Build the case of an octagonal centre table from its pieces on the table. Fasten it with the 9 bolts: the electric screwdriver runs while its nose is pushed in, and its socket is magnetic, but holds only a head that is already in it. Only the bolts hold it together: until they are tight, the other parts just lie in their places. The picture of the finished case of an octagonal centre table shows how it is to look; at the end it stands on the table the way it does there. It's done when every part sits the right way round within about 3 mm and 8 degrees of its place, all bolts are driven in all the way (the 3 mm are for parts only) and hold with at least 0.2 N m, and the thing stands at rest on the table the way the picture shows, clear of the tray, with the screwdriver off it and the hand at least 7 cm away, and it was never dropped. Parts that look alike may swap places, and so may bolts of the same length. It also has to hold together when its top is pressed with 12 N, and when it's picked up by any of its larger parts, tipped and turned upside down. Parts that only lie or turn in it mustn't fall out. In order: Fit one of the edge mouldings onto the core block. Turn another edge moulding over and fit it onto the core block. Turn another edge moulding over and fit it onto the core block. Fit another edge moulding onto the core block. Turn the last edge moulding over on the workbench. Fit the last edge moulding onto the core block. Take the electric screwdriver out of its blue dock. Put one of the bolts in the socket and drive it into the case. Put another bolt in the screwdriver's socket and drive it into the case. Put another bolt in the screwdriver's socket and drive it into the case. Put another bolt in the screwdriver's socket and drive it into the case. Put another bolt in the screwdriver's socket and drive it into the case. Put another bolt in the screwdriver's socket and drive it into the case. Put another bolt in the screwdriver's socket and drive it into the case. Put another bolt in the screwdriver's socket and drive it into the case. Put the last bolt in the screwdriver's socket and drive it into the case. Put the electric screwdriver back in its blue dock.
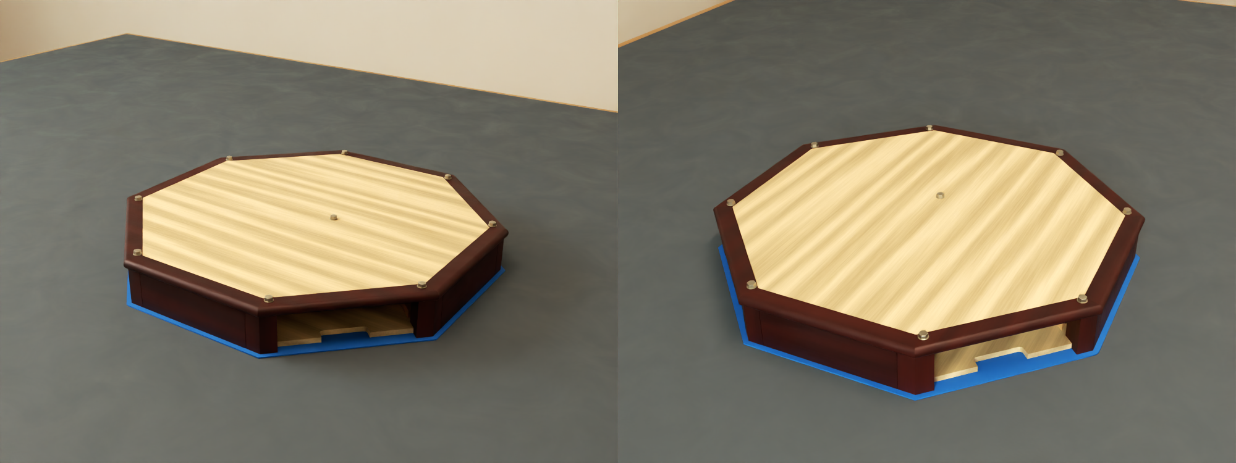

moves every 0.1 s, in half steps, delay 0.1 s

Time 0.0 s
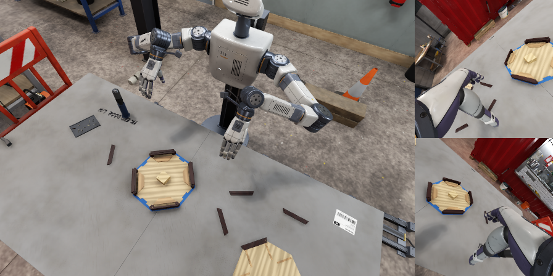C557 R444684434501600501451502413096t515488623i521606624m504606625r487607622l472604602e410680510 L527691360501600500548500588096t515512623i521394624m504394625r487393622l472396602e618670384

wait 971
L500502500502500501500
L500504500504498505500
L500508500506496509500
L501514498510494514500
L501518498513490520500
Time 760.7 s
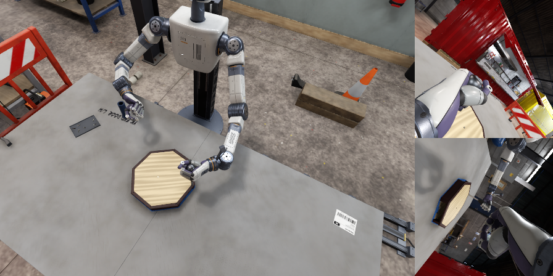C557 R413716409486519403599499485000t518539606i519551608m507545563r490543556l478541551e374727532 L473707344403495526525515596000t536435602i519465572m505467572r491471569l479472567e550723433

L491456506500506500500
L480424520499512502500t498492495
L464406541498518499500r498488484
L453414557498522499500e507476486
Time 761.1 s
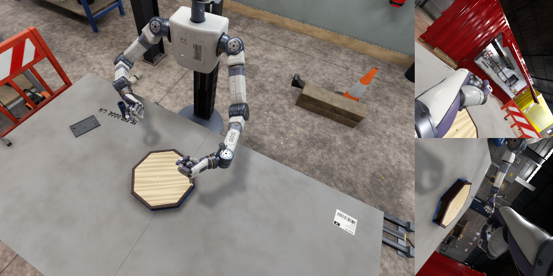C557 R413716408486519403599499485000t518539606i519551608m507545563r490543556l478541551e374727532 L470698346405495531529515594000t536435602i519465572m505467572r491471569l479472567e551721431

L446426565501524498500l499487479
L443436568500526500500m500489483
L440440573498526499500
R501500503 L438440576498526499500r499488484
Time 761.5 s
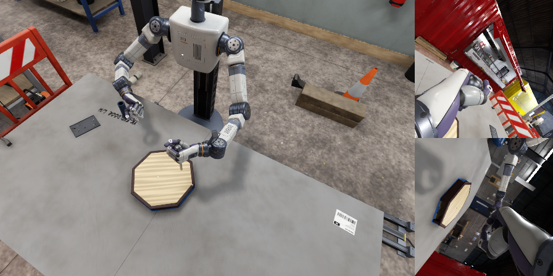C557 R413716408486519403599499485000t518539606i519551608m507545563r490543556l478541551e374727532 L460684360411494546545515588000t537435602i519465572m505467572r491472568l479472567e551718429

L436442575498524499500
L436444575500524500500e478482486
L440446573500524500500
L443448573499524497500
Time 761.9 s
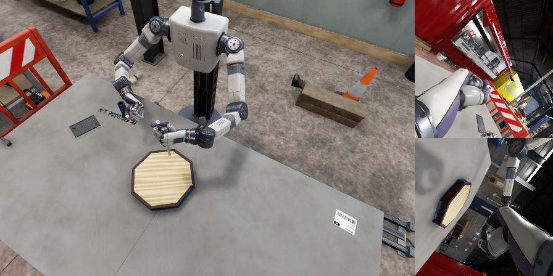C557 R413717409486519403599499485000t518539606i519551608m507545563r490543556l478541551e374727533 L448673376420494560559515580000t537435602i519465572m505467572r491472567l479472567e547715427

L448454564499520497500
L460464550498516499500
L474476533500510500500
Lr498487486
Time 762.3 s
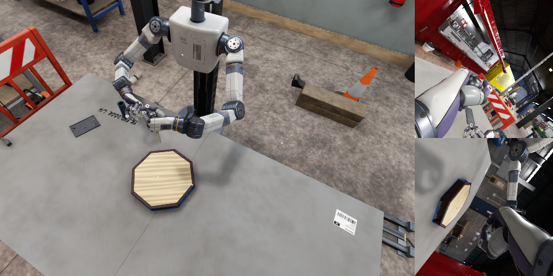C557 R413716409486519403599499485000t518539606i519551608m507545563r490543556l478541551e374727532 L439665388429494570569515571000t537435602i519465572m505467572r491472567l479472567e541712425

L498496503498502499500
hold
hold
Lm501489484
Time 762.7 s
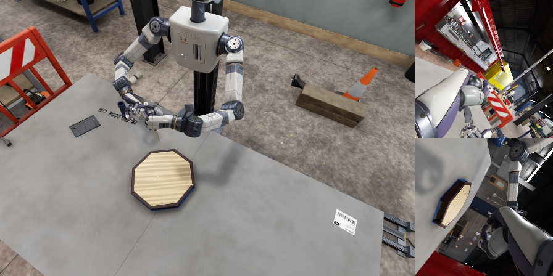C557 R413716409486519403599499485000t518539606i519551608m507545563r490543556l478541551e374727532 L438664389430494571570515570000t537435602i519465572m505467572r491472567l479472567e540711425

hold
Li503492482r499487487
Lt497492496
Ll498488479
hold
Li502492482m500489483
hold
hold
Ll499487479
Lm499489483
Lt497491494
hold
hold
hold
Lr498487487
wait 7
Lm500489484
hold
hold
hold
hold
hold
Lr499487488
hold
hold
hold
hold
Lr499488486
Li501492482l498488479
hold
Lr498488485
Li502492482
Lm501489483
Ll499487479
hold
hold
Lm500489483r499488484
hold
hold
Lt498492494
hold
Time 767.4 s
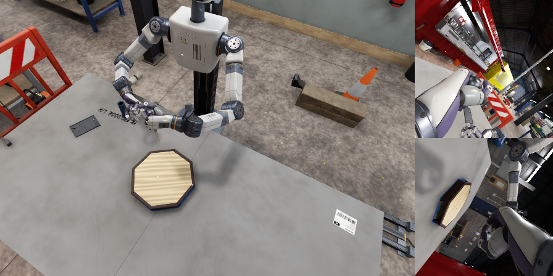C557 R413717409486519403599499485000t518539606i519551608m507545563r490543556l478541551e374727532 L438664389430494571570515570000t536435602i519465572m506467572r491472568l479472567e540711425

hold
hold
Lm499489483
hold
Lt497493496
hold
Lr498487486
hold
hold
hold
Lr499487487
Lt497493496
Lm500489484
hold
hold
hold
Lt498494496
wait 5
Lm501489483
L496488507r498487487
L490474512498502499500t497493497
L474462528498506499500
L457460544498510499500t497493496i503492482
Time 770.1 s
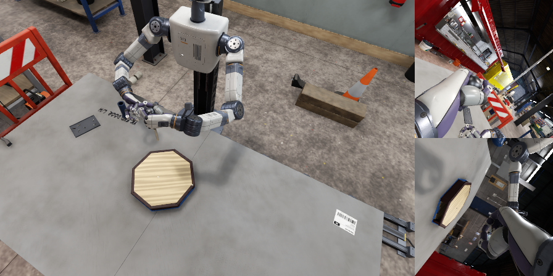C557 R413717409486519403599499485000t518539606i519551608m507545563r490543556l478541551e374727532 L437662390430494571570515570000t536435602i519465572m506467572r491472568l479472567e539710424

L442468560498510499500e467484495
L433482566498510499500m500489483
L427494572498510499500
L424500572498512499500i502492482
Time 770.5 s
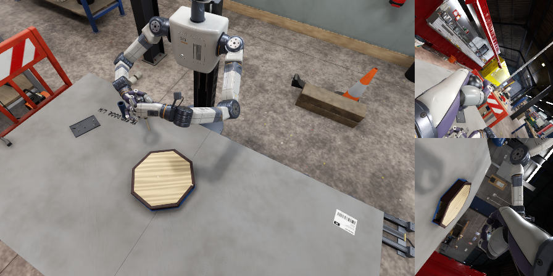C557 R413716409486519403599499485000t518539606i519551608m507545563r490543556l478541551e374727532 L427656400435495576574515565000t536435602i520465572m506467572r491472568l479472567e533708423

L423500574498512499500e450496508
L424500572498510499500
L434508564500510500500m499489484
L443526554498510499500
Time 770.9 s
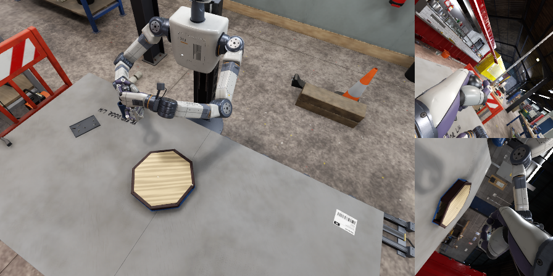C557 R413717409485519403599499485000t518539606i519551608m507545563r490543556l478541551e374727532 L412656415441495581579515559000t536435602i520465572m506467572r491472568l479472567e522708425

L460540536498508499500
L478542519
L493530507
L501512503
